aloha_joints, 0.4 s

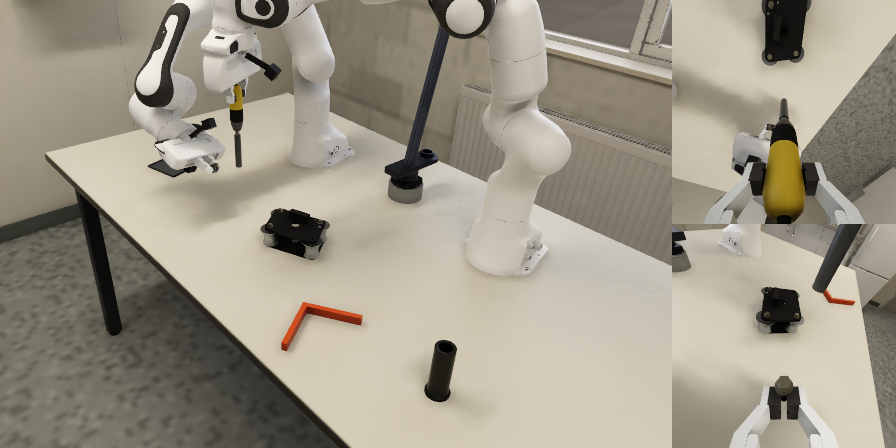R joints -32 22 26 134 53 70 14, 486 -251 136, -24 87 -43, 90 36 24, 5. L joints 28 18 26 92 -9 71 -6, 470 -142 362, 1 0 -100, 88 47 1, 31. Camera 1164 945 818, -58 -62 -53, -74 67 4
[0.492, 0.316, 0.458, 1.607, -0.150, 1.247, -0.105, 0.39, -0.556, 0.387, 0.446, 2.336, 0.925, 1.219, 0.245, 0.06]

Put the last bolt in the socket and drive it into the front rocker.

[0.492, 0.315, 0.458, 1.605, -0.149, 1.249, -0.105, 0.00, -0.514, 0.475, 0.489, 2.315, 1.061, 1.275, 0.413, 0.00]
